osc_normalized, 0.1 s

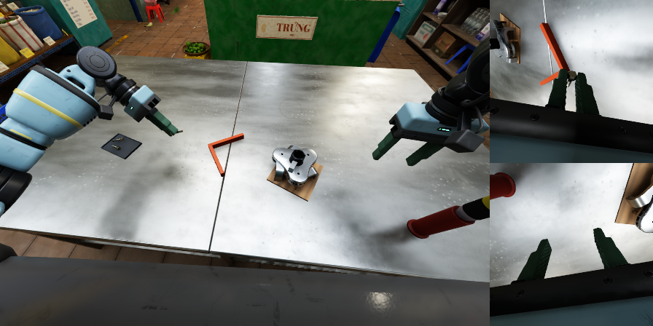R 462 -328 152, 0 0 -100, 19 98 0, 62. L 570 240 102, -18 -62 -77, 30 71 -64, 13. Base. Camera 211 3 461, 57 3 -82, 5 -100 0

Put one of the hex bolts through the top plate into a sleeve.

[0.000, 0.000, 0.000, 0.000, 0.000, 0.000, -0.13, -0.009, -0.072, 0.015, -0.009, 0.082, 0.060, 1.00, 0.000, 0.000, 0.000]
